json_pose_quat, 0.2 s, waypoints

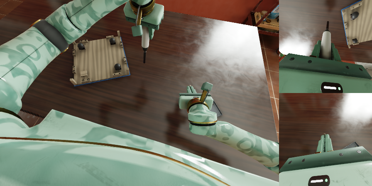R 446 -126 839, 84 8 -54, 19 -97 17, 3. L 533 111 1004, 32 -4 -95, 13 99 0, 30. Base. Camera 138 18 1321, 42 13 -90, 29 -96 0
{"right": {"position": [0.446, -0.126, 0.839], "rotation": [0.026, 0.867, 0.126, 0.481], "gripper": 0.003}, "left": {"position": [0.533, 0.111, 1.004], "rotation": [0.161, 0.067, 0.985, -0.011], "gripper": 0.030}, "base": [0.000, 0.000, 0.000]}

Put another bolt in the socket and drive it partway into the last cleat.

{"right": {"position": [0.463, -0.082, 0.847], "rotation": [-0.001, 0.786, 0.070, 0.614], "gripper": 0.005}, "left": {"position": [0.522, 0.066, 1.019], "rotation": [0.160, 0.061, 0.985, -0.012], "gripper": 0.000}}
